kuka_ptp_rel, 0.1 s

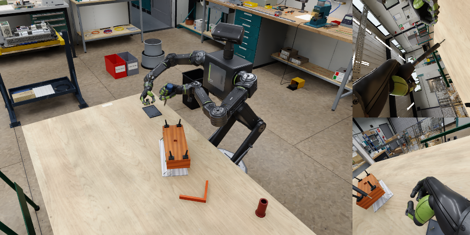R joints 31 70 -45 104 122 -31 12, 466 -213 129, -10 85 -51, 100 9 -4, 2, tips 18 35 106, 18 59 108, 6 44 73, -10 40 64, -21 39 59. L joints 75 20 -88 126 -10 -84 11, 490 -32 275, 94 25 -22, -30 93 -20, 0, tips 16 -43 124, 17 -53 123, 6 -42 79, -10 -38 75, -23 -36 73. Torso joints 369. Base. Camera 1193 1204 1103, -45 -69 -56, -84 54 2

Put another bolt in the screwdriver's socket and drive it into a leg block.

R: PTP_REL {A1 3.73, A2 1.40, A3 -3.01, A4 2.21, A5 -10.63, A6 -0.10, A7 8.78}
R: GRIP(1.6)
R: SET_ring({ring_x 0.0, ring_y -0.2, ring_z 1.4})
L: PTP_REL {A1 2.10, A2 5.14, A3 0.72, A4 1.35, A5 4.38, A6 6.10, A7 -2.81}
